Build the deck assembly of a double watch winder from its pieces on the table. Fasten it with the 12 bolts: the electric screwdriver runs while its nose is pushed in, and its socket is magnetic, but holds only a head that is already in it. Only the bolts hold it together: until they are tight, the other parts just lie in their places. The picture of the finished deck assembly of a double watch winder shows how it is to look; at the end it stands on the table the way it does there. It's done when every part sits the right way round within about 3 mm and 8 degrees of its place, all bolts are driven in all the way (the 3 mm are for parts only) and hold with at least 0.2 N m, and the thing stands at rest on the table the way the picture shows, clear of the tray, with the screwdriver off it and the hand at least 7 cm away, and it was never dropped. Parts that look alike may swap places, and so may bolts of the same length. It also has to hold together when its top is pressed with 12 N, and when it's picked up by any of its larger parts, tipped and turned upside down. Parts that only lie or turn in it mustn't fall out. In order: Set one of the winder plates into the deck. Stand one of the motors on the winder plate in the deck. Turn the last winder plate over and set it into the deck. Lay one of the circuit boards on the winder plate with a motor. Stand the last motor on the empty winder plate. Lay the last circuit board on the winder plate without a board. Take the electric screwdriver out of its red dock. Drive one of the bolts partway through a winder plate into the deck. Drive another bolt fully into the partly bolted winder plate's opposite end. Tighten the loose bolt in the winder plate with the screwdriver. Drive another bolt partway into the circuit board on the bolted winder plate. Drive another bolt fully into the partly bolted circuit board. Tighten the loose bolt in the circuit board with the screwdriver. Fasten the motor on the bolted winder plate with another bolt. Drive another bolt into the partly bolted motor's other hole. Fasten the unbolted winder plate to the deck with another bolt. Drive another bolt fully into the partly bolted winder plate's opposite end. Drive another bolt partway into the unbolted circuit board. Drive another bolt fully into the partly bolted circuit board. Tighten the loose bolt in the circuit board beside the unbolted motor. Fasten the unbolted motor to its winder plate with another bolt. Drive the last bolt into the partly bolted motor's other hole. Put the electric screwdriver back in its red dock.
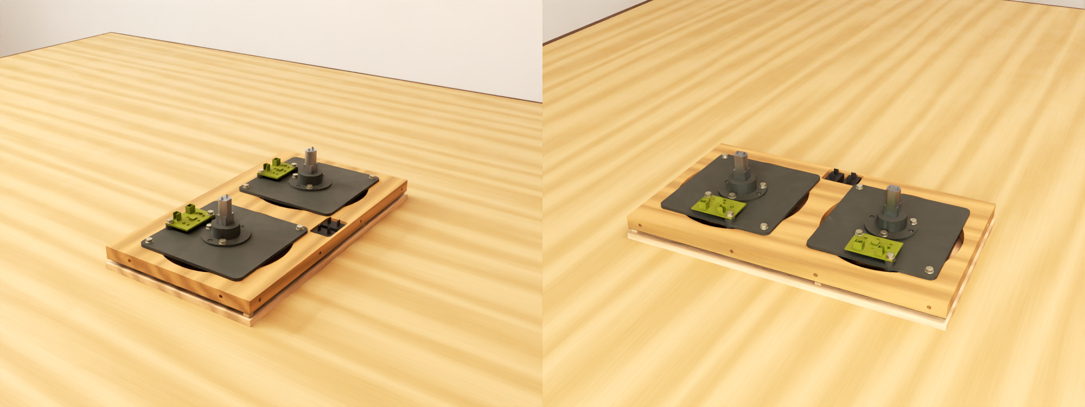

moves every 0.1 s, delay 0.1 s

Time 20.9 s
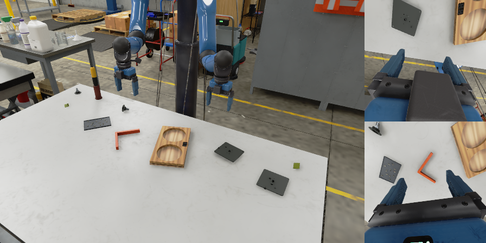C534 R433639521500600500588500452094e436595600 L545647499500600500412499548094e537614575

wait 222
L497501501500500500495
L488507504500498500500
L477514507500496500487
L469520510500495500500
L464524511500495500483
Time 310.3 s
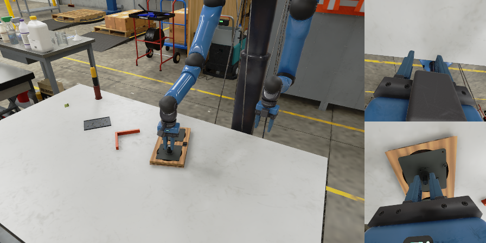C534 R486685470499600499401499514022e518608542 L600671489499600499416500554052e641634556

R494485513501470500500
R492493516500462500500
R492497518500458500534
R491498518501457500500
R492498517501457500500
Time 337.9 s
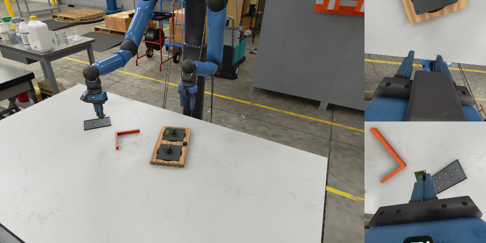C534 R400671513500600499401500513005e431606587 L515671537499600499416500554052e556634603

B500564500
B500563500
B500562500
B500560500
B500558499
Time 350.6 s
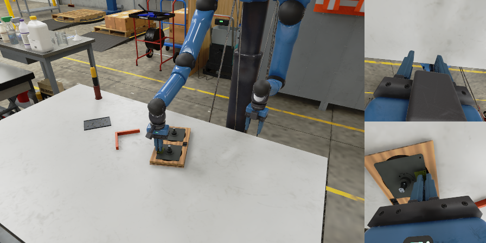C534 R474690472499600500401499514017e505608542 L590678495499600499416500554052e632641561

hold
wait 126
R500499500
R500495500e500497501 L500495500e500496500
R501487500e500489501 L500487500e500488500
R501479501e500480501 L500480500e500479500
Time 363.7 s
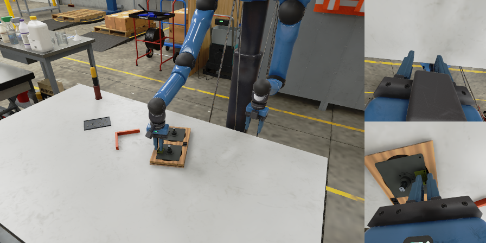C534 R474687472499600500401499514013e505606542 L590675495499600499416500554052e632639561

R500474501e500474500 L500475501e500473501
R500473501e499471500 L500473501e500471501
R500474501e500470500 L500473500e500470501
R500477501e500472501 L500477500e501471501
R500483500e500478501 L500484500e501476501
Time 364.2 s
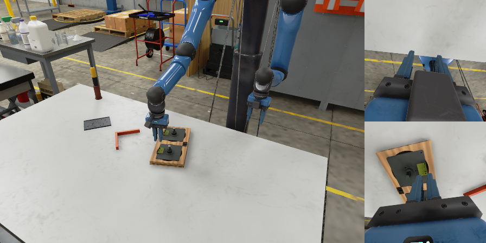C534 R474673472499600501401499514013e505593542 L590661495499600498416500554052e632626561

R501492501 L500493500
hold
R500500500
hold
hold
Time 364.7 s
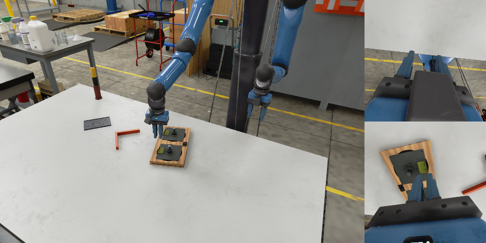C534 R474671472499600500401499514013e505590542 L590660495499600499416500554052e632623561

L500499500
hold
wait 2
R500497500e500494499 L500497500e500495501
R500490500e500487499 L500490500e500488501
R500481500e500480500 L500482501e500480501
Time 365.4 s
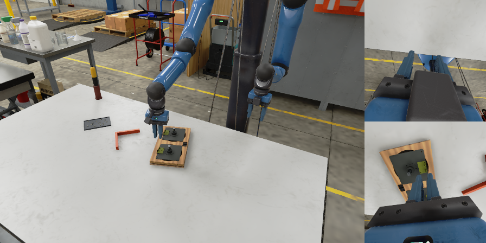C534 R474670472499600500401499514013e505587542 L590658495499600499416500554052e632621561

R500475500e500475500 L501476501e500475501
R501473501e500472500 L501473501e500472500
R501473501e500471501 L500472500e500470500
R500475501e500472501 L500475500e500471500
R500481500e500476501 L500482500e501475501
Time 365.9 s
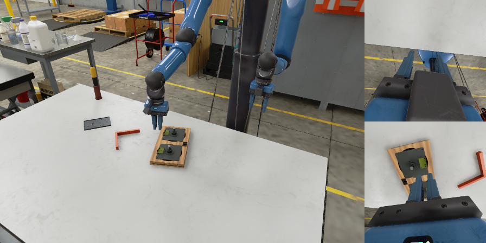C534 R474657472499600501401499514013e505575542 L590644495499600498416500554052e632608561

R500490501e500484501 L500490500e501482501
hold
hold
R500499499
hold
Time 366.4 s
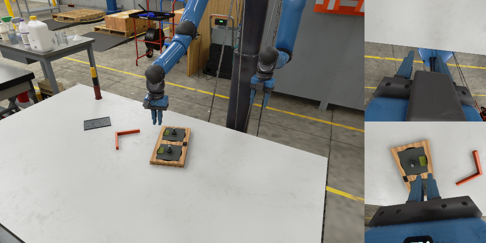C534 R474653472499600500401499514013e505570542 L590641495499600499416500554052e632604561

hold
hold
hold
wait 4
R499499502 L498500501
R493496512 L487499505500503501500
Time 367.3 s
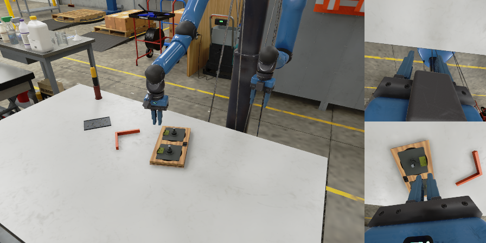C534 R474653472499600500401499514013e505570542 L590641495499600499416500554052e632604561

R485492524 L474497510499507501505
R478489534 L463496514499510501500
R473488539 L456494516499512502503
R471489541 L454493518499513503500
R470489541 L454494521499513503500
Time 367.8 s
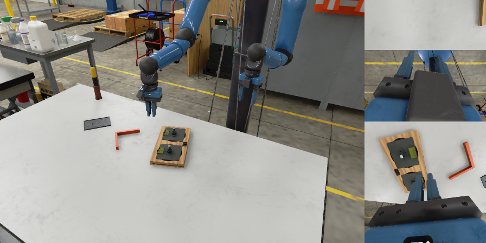C534 R465648485499600500401499514013e504582555 L575639500497600497424499565057e630604557

R472488541 L455495521499513503500
R474487539 L456495520499513503500
R479490531 L456495519499513503500
R486494522 L455495518499513503503
R493497511 L454495518499513502500
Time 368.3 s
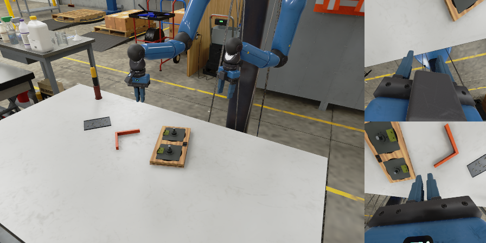C534 R451642506499600500401499514013e501589568 L550637511492600496443498582055e621604551

L454495517499512502504
L455494517499512503500
R500499500 L455493518499513503500
L456494518499513503500
L458496518499511503500
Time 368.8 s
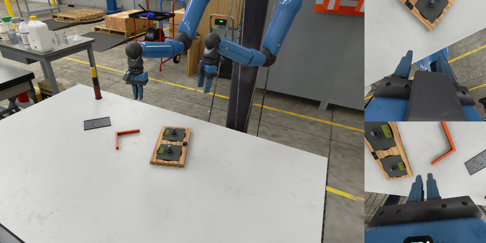C534 R449641509499600500401499514013e501590569 L525634521487599496464499593059e605601547

L467497515499509502500
L478497510499506501500
L489499504500503501500
hold
hold
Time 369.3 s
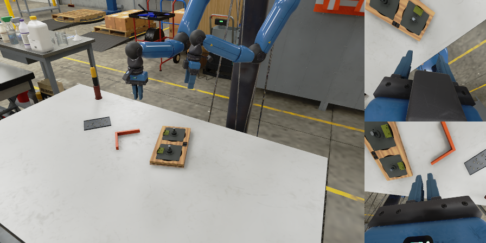C534 R448641509499600500401499514013e501589569 L509633528484599497478500598059e593597547

L501499500
hold
hold
hold
hold
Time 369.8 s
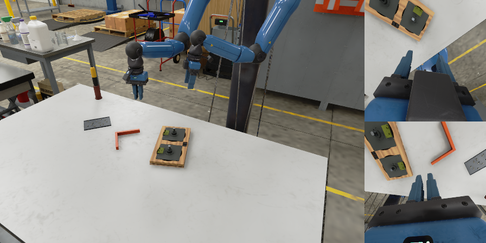C534 R449641509499600500401499514013e501589569 L509632528484599497478499598059e594597547

hold
B500497500
B500492500
B500488500
B500484500
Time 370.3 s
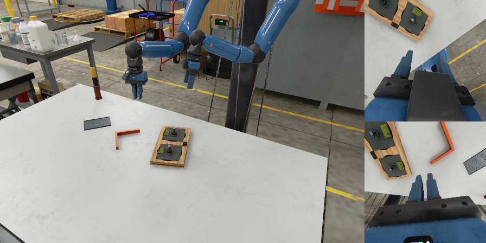C534 R447641509499600501401499514013e500589570 L508632528483599497478499598059e592597547

B500480500
B500475500
B500472500
B500468500
B500465500
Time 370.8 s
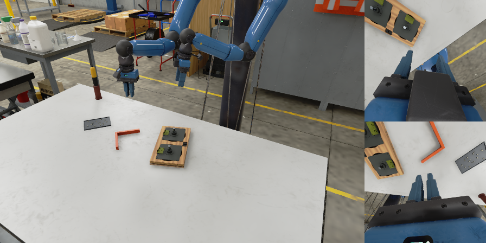C534 R435641516499600500401499514013e489589576 L496632535483599497478499598059e582597553

B500461500
B500458500
B500455500
L499500501 B500452501
B500450501
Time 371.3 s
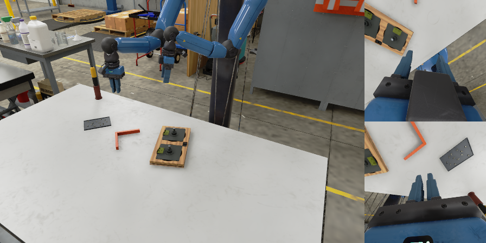C534 R415641527499600500401499514013e470589586 L476632546483599497478499598059e562597564

B500448500
B500446500
B500444500
B500444500
B500442500
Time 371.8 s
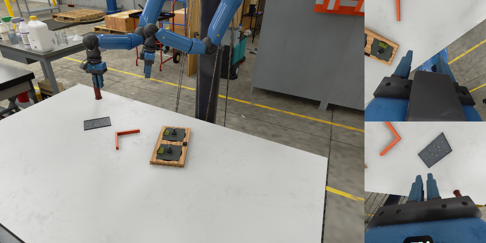C534 R389641542499600500401499514013e444589600 L450633561484599497478499598059e537597578

B500442500
B500441500
B500442500
B500442500
B500443500
